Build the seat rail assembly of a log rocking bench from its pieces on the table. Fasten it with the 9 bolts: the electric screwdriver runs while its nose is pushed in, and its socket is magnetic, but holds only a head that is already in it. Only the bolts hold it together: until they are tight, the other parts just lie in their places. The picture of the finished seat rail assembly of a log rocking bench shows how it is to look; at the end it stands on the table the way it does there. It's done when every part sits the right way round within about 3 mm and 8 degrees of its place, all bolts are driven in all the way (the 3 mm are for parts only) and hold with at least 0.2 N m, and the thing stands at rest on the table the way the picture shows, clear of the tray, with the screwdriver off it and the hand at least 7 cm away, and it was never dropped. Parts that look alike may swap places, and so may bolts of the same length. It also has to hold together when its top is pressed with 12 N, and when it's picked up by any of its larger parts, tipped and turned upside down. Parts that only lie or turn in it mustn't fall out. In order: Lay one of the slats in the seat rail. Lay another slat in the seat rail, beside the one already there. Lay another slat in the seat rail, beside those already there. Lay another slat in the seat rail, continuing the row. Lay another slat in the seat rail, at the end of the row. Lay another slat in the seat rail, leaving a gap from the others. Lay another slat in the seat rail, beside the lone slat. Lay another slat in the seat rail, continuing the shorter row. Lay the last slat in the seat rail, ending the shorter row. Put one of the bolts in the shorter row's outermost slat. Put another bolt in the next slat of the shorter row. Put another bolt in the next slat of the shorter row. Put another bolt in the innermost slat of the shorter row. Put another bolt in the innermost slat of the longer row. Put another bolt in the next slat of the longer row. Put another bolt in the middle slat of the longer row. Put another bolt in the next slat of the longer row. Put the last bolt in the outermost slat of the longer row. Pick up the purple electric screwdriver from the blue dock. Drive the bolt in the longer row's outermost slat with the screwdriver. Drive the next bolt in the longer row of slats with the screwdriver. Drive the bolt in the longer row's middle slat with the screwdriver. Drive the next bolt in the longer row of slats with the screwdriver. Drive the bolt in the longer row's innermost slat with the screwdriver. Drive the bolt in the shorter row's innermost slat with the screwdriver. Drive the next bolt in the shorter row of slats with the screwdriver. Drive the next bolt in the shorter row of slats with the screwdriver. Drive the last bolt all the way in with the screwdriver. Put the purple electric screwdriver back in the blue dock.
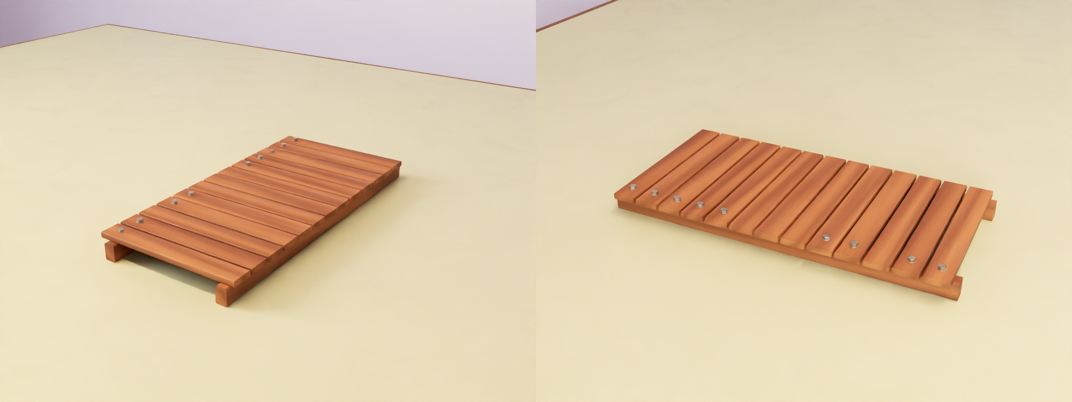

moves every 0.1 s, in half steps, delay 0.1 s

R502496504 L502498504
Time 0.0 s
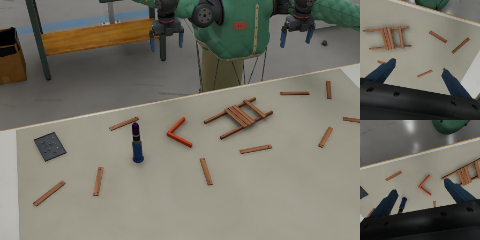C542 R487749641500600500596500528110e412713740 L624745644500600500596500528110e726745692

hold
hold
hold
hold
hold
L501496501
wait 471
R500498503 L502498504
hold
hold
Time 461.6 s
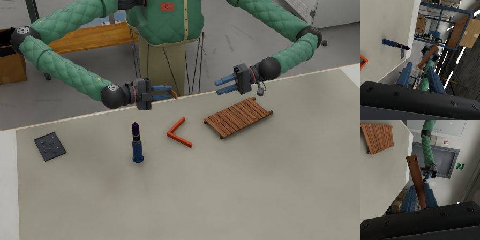C542 R496749569596510528499407536020e344732635 L535749573406522472479402494036e654766692

R595508548540500483500
R593508544540500483500
R585500535535498483500e560552463
R575496529529498486500
R559490522520498491500
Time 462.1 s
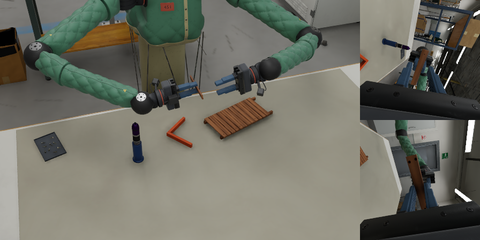C542 R520751579595485528484401502020e356745626 L535749573406522472479402494036e654766692

R539490514511500494500
R519490509506500497500
hold
hold
hold
hold
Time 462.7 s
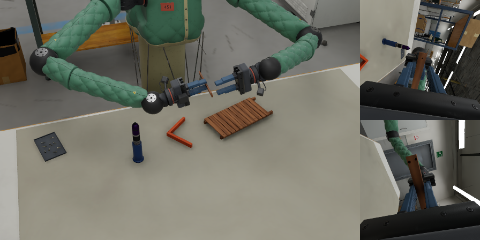C542 R527750582594480526480402494020e361749623 L535749573406522472479402494036e654765692

hold
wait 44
L489498500
L474500495
L467502494
L470502494e478504474
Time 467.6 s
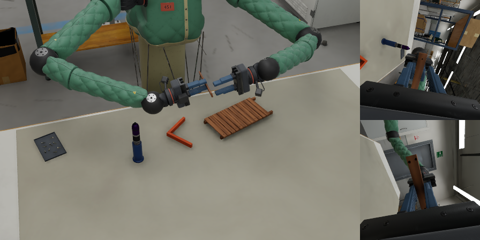C542 R527749582594480526481402494020e361749623 L533749572406522472479402494036e653766690

L483500498500500500500
hold
hold
L503498503500500500480
hold
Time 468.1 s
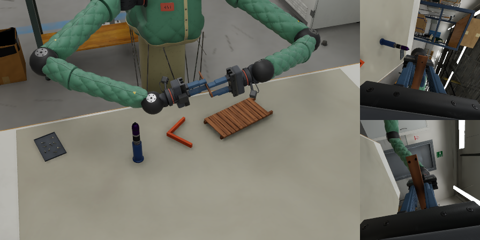C542 R527749582594480527480402494020e361749623 L528750571406522472479402494036e651765687

hold
hold
hold
R503496503
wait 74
R502496504500500500516
hold
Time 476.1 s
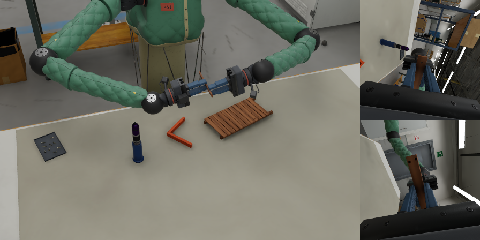C542 R527750582594480527481402494020e362749623 L528750571406522472479402494020e651765687

hold
hold
R487500499496500502500 L514494508501500499500
R462508491489500506500 L539490514501500496500
R433516489482502511500 L562496528505498489500e531476529
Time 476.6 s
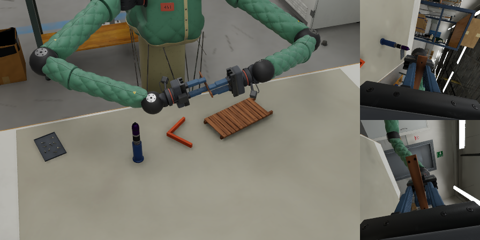C542 R526750581594480527481402495036e361749623 L529750571406522473479403493020e651765688

R411524493474502516500 L577514547511498477500
R400532499467502521474 L580532561516496468500e550444552
R397538502464500524500 L577546564517496467500
R397542502464500524500 L576556565516496466500e540452551
R400540505464498524500 L572566567516496466500
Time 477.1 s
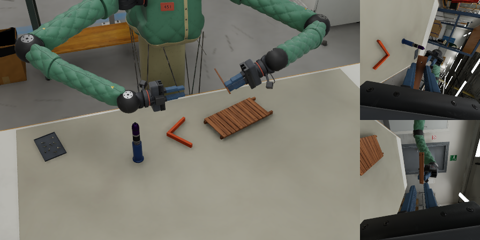C542 R502758580596502527496402520009e344739634 L548756583414544473460410483020e664753702

R397538508464494524500 L572564570517494464500
R397536511465492525500 L570560571517494464500e527464547
R396538509465492525500 L570560571516494466500
R396538509467490524500 L570562571516494466500
R394542508467488524500 L570566571516494466500e518480542
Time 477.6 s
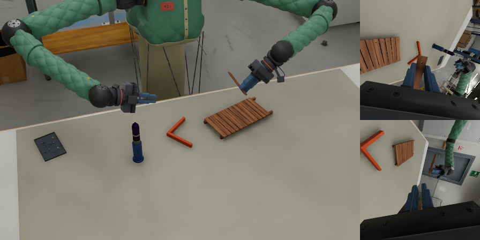C542 R474769581592531526515415550009e329732650 L567773601434572477435431468020e674743718

R397538508467488524500 L569562570514494464500
R394538508467486524500 L569560570514492464500
R394538508468484525500 L569558570513492466500
R394536505470484526500 L570556568513492466500
R393536504470482526500 L569560570513492463500e509492528
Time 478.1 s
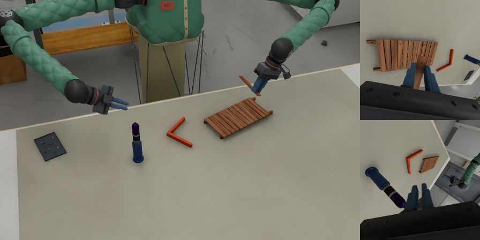C542 R445780583579557522523438575009e318730665 L586791620462591484420459456020e679738732

R393536504471480525500 L564568566513492463500
R394538505474480525500 L561576557512490464500
R393538506474478528500 L551582545510492469500
R393538506474478528500 L534584531509494473500e494516478
R391536505475476526500e485500530 L516574518505496480500
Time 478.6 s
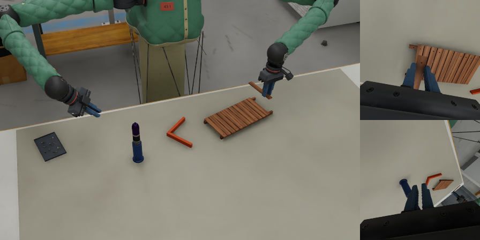C542 R415791583560578517519466592009e311731678 L602810636494600493416491446020e681739740

R391536505478476526500 L504554507502498489500
R391534505478474529500 L500534503
R394536508480474528500
R394532508483474527500
R393536506484474529500
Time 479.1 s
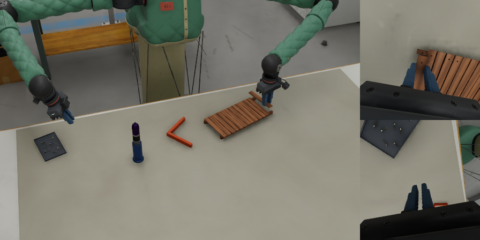C542 R386802584536593510503488599009e306731689 L604823638504600496417501444020e680741736

R395542503484474529500e494510521 L501498501
R400552502485472530500
R418562503487474529500
R449568502491478524500
R476566502494484519500
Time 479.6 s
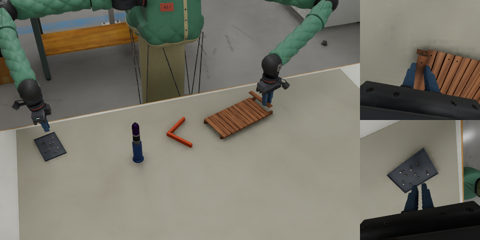C542 R358815585509600502480500598009e304733697 L604823638504600496417501444020e680742736

R493552502496492510500
R497532503
hold
hold
R503496503
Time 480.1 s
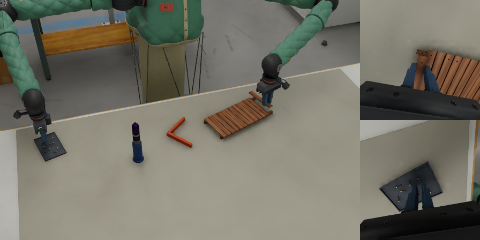C542 R354828585500600500473500596009e304733695 L604823637504600496417501444020e680742736

hold
hold
hold
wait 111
L503504500
L510516490
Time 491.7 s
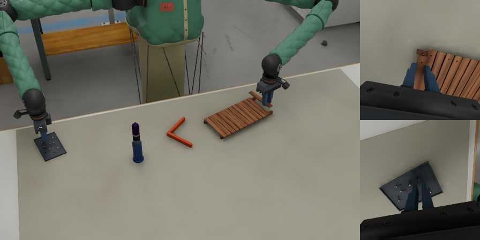C542 R355828585500600500473500596009e304733695 L604823638504600496417501444020e680742736

L512522484499498501500
L507518490
L503514497
L501508501
L502506504
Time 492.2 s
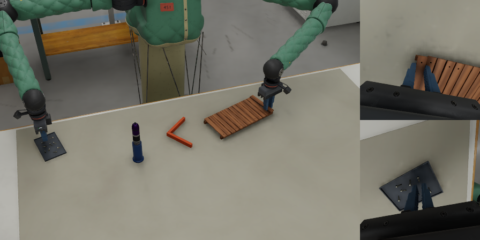C542 R355828585500600500473500596009e304733695 L606828635503600495417500443020e680744735

hold
L501500501
hold
hold
hold
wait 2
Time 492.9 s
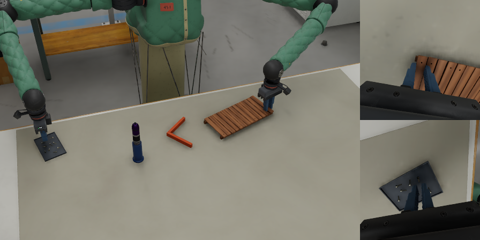C542 R355828585500600500473500596009e304733695 L606829635503600495417500444020e680744735

L500498503500500500514
L500498503500500500505
hold
hold
hold
hold
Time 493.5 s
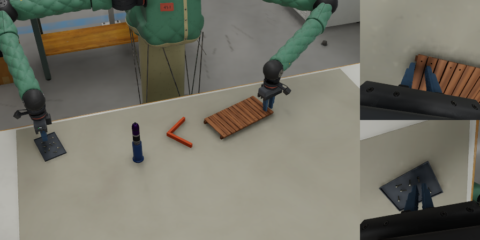C542 R355828585500600500473500596009e304733695 L606829635503600495417500444025e680744735

hold
L501498501
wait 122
R499504501500498500500
R497516500500496500500
R500522500
R501520501
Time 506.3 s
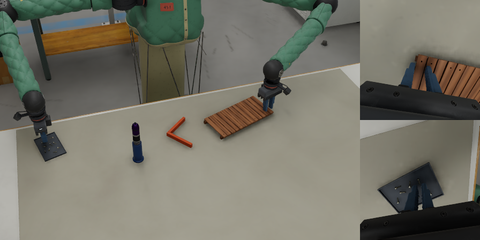C542 R354831585501600500471500596009e305733695 L606829635503600495417500444025e680744735

R501512501
R500506503
hold
hold
R501496501
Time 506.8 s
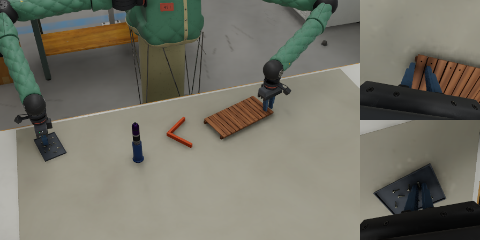C542 R354834585501600500471500596009e305734693 L606829635503600495417500444025e680744735

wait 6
R501498501
hold
R501500501
R500496503
hold
hold
R501496501
hold
hold
hold
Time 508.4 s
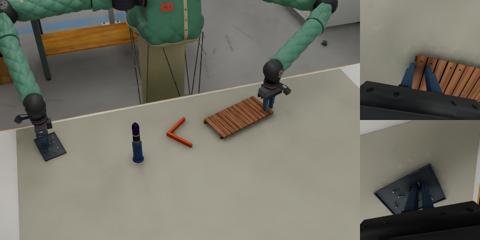C542 R354834585501600500471500596009e305734693 L606829635503600495417500444025e680744735

hold
hold
R500496503499500501490
hold
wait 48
R501486501501496499500 L501488501
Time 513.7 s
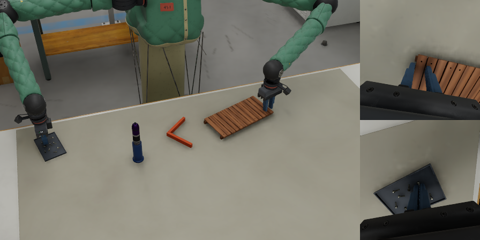C542 R354834585500600500471500596002e305734693 L606829635503600495417500444025e680744735

R503460503500488497500 L501464501500496503500
R509432503498476493500 L494438500500488506489
R526410505497458489500 L483420501500480511500
R547408508497444486500 L466416495502474516500
R574426512494436483500 L442424486503472517500e492482462
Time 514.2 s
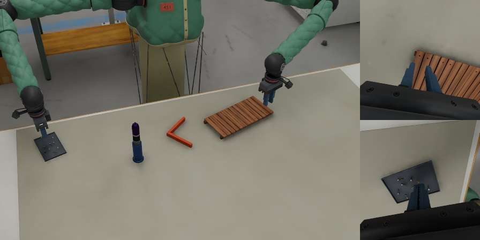C542 R356822585505600499454503589002e304732698 L604818635499600495422496437019e680741736

R595450515491434483500e504502484 L419440479505472518500
R607472518490436485500 L410456473506472517500
R612478517488438483500 L406464472506470517500
R611484519488440483500 L404478473508470518500
R612480517484438485500 L403476472508472518500
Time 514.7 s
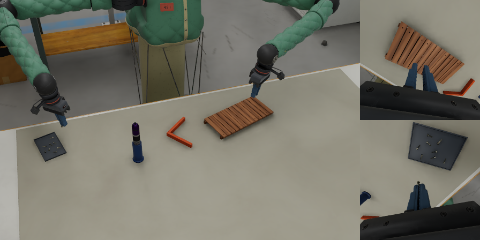C542 R381810589520598498414518547002e304732696 L583803629485599498443489418014e676738723

R612480517482438484500 L403476469508472518500
R614482516480438484500 L400476469509472517500e461510422
R612484515478440482500 L400476472509472517500
R614484516477442484500 L400474475509472517500
R615486520474442484500 L402478476512472517500e455512428
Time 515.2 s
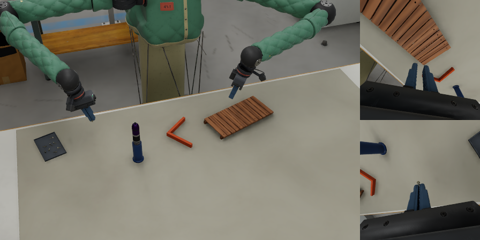C542 R412805593535594498407534488002e308732686 L556797620470595500469490405014e667741704

R617482519471442484500e528510441 L401474474512474517500
R614482519471442484500 L401474471512474517500
R611480519470444485500 L400474469513474518500
R610486520467446486500e535508437 L403482475515474516500
R611484519466446484500 L403478478516474515500
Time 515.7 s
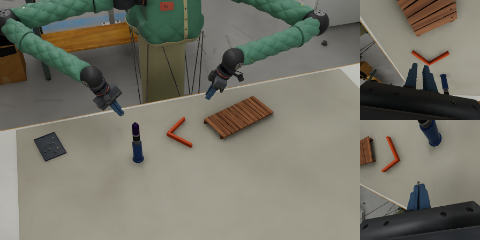C542 R442802597549587497434535433002e314735672 L529791612456590502495499400014e655743686

R612482517464446486500 L400474475516474515500e440514435
R610484518464448486500e546514431 L399474474518474516500
R598484518464454486500 L401480474518476516500
R585482517467462488500 L403488478518478516500
R564488513476472491500 L416506487515480514500
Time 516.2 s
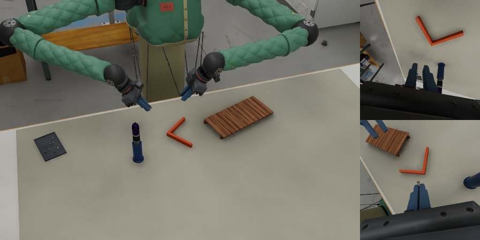C542 R471798601561579496478512403002e324737657 L501786604443582504517517403014e639746670

R546490510484480493500 L430512492512484511500e452528466
Re515500481 L455520499507490507500
R504496504 L475518501
L490510502
hold
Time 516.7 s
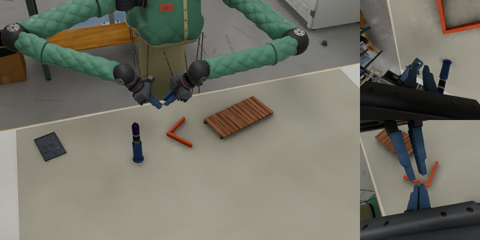C542 R481797603565576496493501400002e328738651 L485790602436577505527528408014e629752663

hold
hold
hold
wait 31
L496502504
L490506505
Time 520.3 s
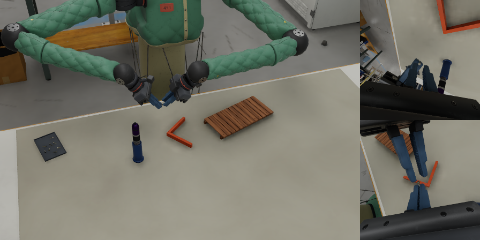C542 R481797603565576496493501400002e328738651 L484791602436577504527527408014e629752662

L487508505
L490508505
L496504504
hold
L501496501500500500486
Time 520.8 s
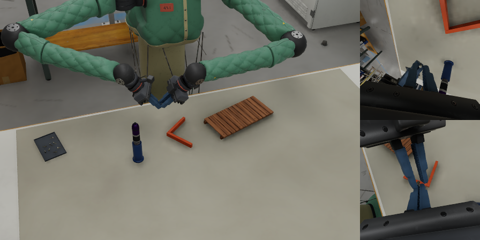C542 R480797603565576496493501400002e328738651 L482793602436577504527527408014e627753662

hold
L500498503
hold
R503496503
hold
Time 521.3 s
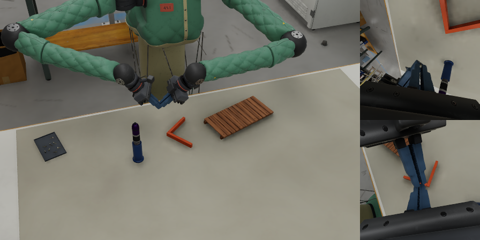C542 R481797603565576496493501400002e328738651 L482793602436577504527528408004e627753661

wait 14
R503496503497500500514
R503496503497500500508
R500496503500500500500 L503496503
R483486501501500501500 L520484502503496497500
R463474498500498506500 L541472503507490496500e520478511
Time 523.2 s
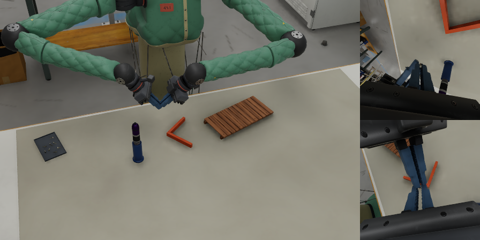C542 R481797603565576496493500400009e328738651 L482793602436577505527528408004e627753662

R438478494499498510500 L570476510514482491500
R416492484498498514500 L595490521519474485500
R406506478499496516500 L607508526522468482500e558470543
R401514471499496518500e476496535 L613518526523464481500
R400518469499498518500 L608520528522464482500
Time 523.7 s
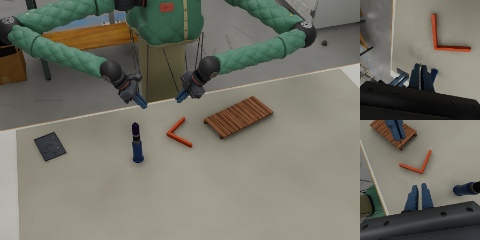C542 R462794599558582496495499400009e320736662 L502791606444583503548535420004e640745670

R397518467499498518500 L608516528522464482500
R397518469499496518500 L609518530521464481500
R399514471499496518500 L607516529519462480500e544474549
R399516471499498518500 L607516526518462481500
R400516472499498518500 L606516525516462482500e540480551
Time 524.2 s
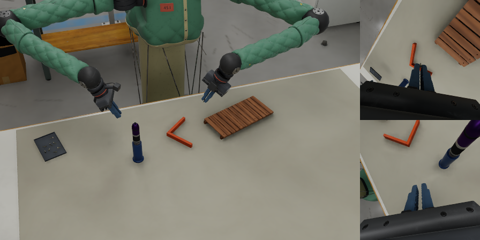C542 R434800590544590498499498400009e314734673 L531796613458590503577538449004e656738686

R400516472499496518500e493496513 L608516525515460481500
R399512474499496518500 L610516526515460481500
R400508475499496518500 L608512528512460481500
R400514475501498520500 L609520530511460483500
R397512469501498520500 L611514527509458481500
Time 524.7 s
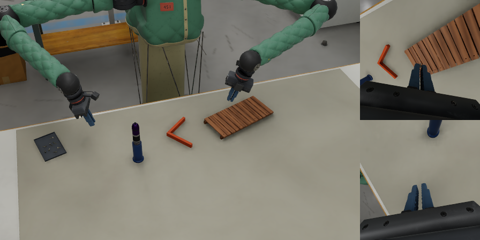C542 R407804583529596498502498400009e310733680 L559801619472596502595528486004e667731703

R399512471499496518500 L610516529509458481500
R401514471499496518500 L607516529506458481500e524492556
R406518469499496518500e505502489 L608516528505458483500
R409528472499496518500 L608522525505458483500e520500552
R414536477501498517500e508494483 L604528523502460483500
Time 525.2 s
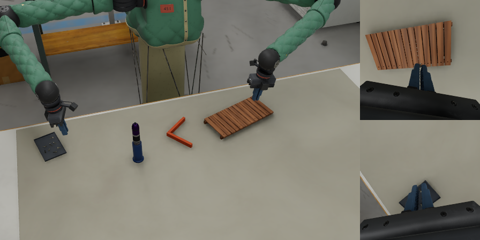C542 R379809574513599500506499400009e309735683 L589806626487599501596512527004e676729721

R434558485501498517500 L583550523501464484500e511522532
R460560490499496516500e513498471 L560554515500466486500
R483564501 L531564510501478490500e498530493
R497542500e512498476 L511544502
R500528506 L500532506500498500500e495522487
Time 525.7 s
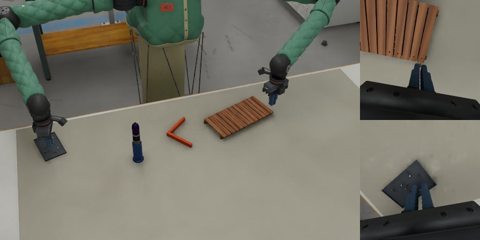C542 R364823570500600500508500400009e310735680 L608818630500600500583500555004e679731730

R503500503499500501500 L500504500
hold
hold
hold
hold
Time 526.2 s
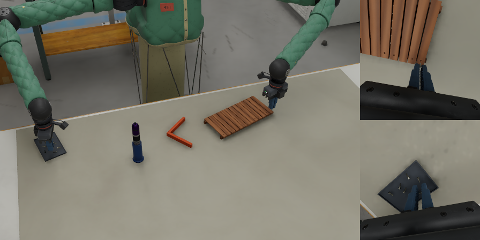C542 R364827571499600500508500400009e310735680 L608823630500600500583500556004e679734730

L500498503
hold
hold
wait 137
R500502503 L500500503
R502516504500498500500 L502506504
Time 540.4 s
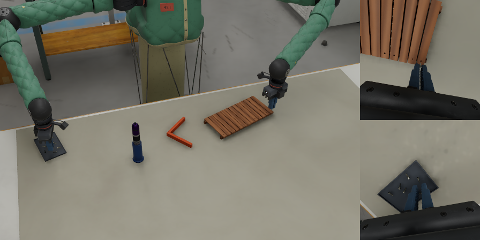C542 R364827571499600500508500400009e310735680 L608823630500600500583500556004e679734730

R504524504500496500500 L502512507
R503522503 L503512506
R503516503 L502508504
R503512503 L500504503
R501506501
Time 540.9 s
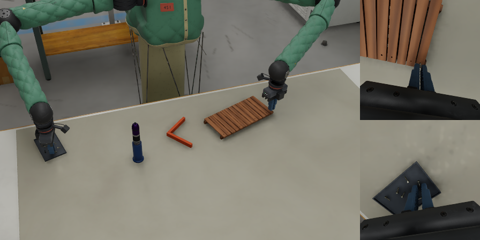C542 R365833571500600500510500401009e311736678 L608825631500600501583500556004e679735730

L501500501
hold
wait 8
L500498503
L502500504
hold
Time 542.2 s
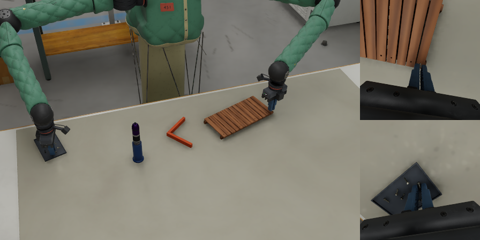C542 R365834571500600500510500401009e311737678 L608826631500600500583500556004e679735730

L500500503
L499502504
hold
L500502503
hold
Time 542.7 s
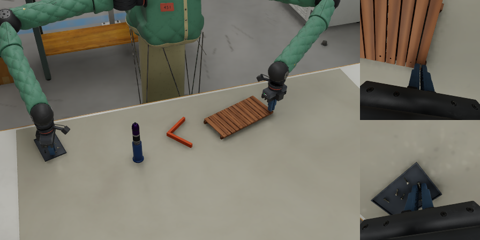C542 R365834571500600500510500401009e311737678 L608827631500600500583500556004e679736730

L501502501
hold
hold
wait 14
R501498501500498500491 L501498501500500500514
L501498501500500500505
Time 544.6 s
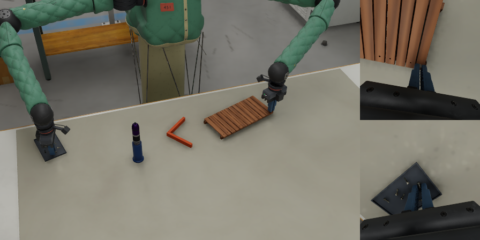C542 R365834571500600500510500401009e311737678 L608827631500600500583500556004e679736730

hold
hold
hold
hold
hold
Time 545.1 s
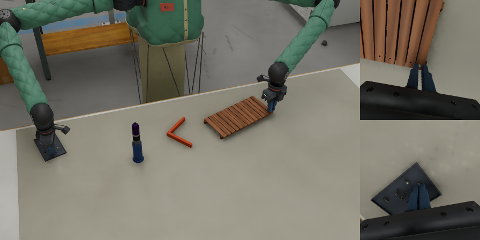C542 R365834571500600500511501401002e311737678 L608827631500600501583500556009e679736730

hold
hold
hold
hold
hold
